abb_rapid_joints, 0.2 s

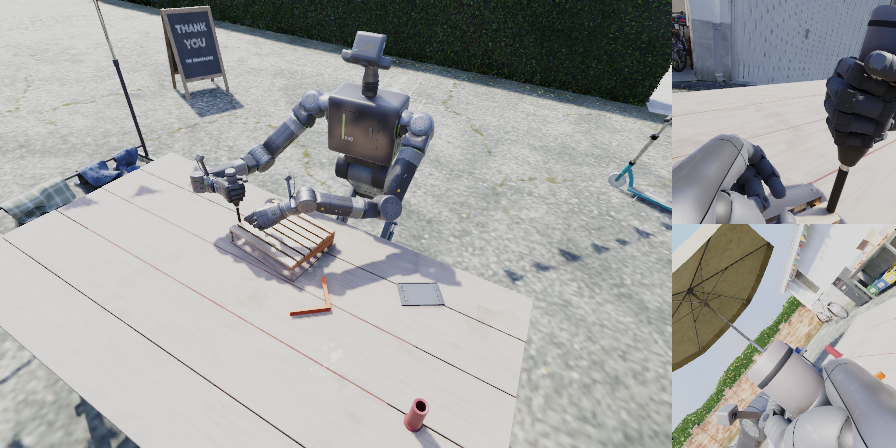R joints 38 32 -5 63 130 -97 6, 471 -246 244, -57 82 9, 82 56 14, 0, tips 36 63 103, 20 35 72, 6 33 71, -9 29 68, -21 28 66. L joints 49 -1 -53 77 44 -44 44, 513 -218 127, -15 -71 -69, -92 35 -16, 5, tips 18 -33 106, 18 -61 108, 6 -44 74, -10 -40 66, -21 -39 60. Torso joints 270. Base. Camera 1292 431 948, -70 -29 -65, -42 90 5
T_ROB_R: MoveAbsJ [38.0,32.0,-4.7,62.7,129.6,-96.7,6.3], vmax, fine, tool0;
T_ROB_R: g_MoveTo 0.0;
T_ROB_R: Set_thumb [35.9,62.6,103.1];
T_ROB_R: Set_index [19.7,35.0,71.6];
T_ROB_R: Set_middle [5.5,33.4,71.3];
T_ROB_R: Set_ring [-8.7,29.1,67.8];
T_ROB_R: Set_little [-21.1,28.1,66.4];
T_ROB_L: MoveAbsJ [49.3,-1.1,-53.2,77.1,43.8,-43.5,44.2], vmax, fine, tool0;
T_ROB_L: g_MoveTo 4.5;
T_ROB_L: Set_thumb [17.5,-32.9,105.9];
T_ROB_L: Set_index [18.0,-61.3,108.2];
T_ROB_L: Set_middle [6.5,-43.6,74.4];
T_ROB_L: Set_ring [-10.0,-40.0,66.0];
T_ROB_L: Set_little [-21.1,-38.9,59.7];
Set_torso [269.5];
Set_base [0.0,0.0,0.0];

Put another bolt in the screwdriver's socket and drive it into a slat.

T_ROB_R: MoveAbsJ [37.9,31.7,-4.7,62.0,129.7,-97.0,6.1], vmax, fine, tool0;
T_ROB_R: Set_thumb [33.9,65.7,101.4];
T_ROB_R: Set_index [20.7,46.0,55.6];
T_ROB_R: Set_middle [5.8,43.3,57.5];
T_ROB_R: Set_ring [-10.8,43.0,52.2];
T_ROB_R: Set_little [-21.5,39.0,46.6];
T_ROB_L: MoveAbsJ [49.3,-1.1,-53.2,77.0,43.9,-43.5,44.1], vmax, fine, tool0;
T_ROB_L: g_MoveTo 4.8;
T_ROB_L: Set_thumb [17.6,-32.8,105.9];
T_ROB_L: Set_index [17.9,-61.0,108.2];
T_ROB_L: Set_middle [6.5,-43.7,74.6];
T_ROB_L: Set_ring [-10.1,-39.9,65.9];
T_ROB_L: Set_little [-20.9,-38.8,59.7];
